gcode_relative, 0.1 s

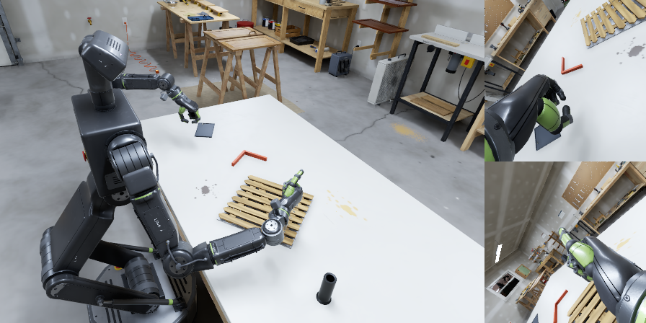R 522 -311 237, 25 96 11, 95 -26 15, 0, tips 66 95 79, 22 35 64, 6 32 58, -11 29 53, -27 35 68. L 401 293 172, 0 0 -100, -82 57 0, 4, tips 18 -33 106, 18 -61 108, 7 -44 74, -10 -40 66, -21 -39 60. Base. Camera -53 -999 942, 41 70 -59, 88 -48 4

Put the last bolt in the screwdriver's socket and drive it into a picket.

T1 G91 G1 X0.0 Y0.0 Z0.0 A0.0 B0.0 C0.0 S0.2
T2 G91 G1 X0.0 Y0.0 Z0.0 A0.0 B0.0 C0.0 S4.2
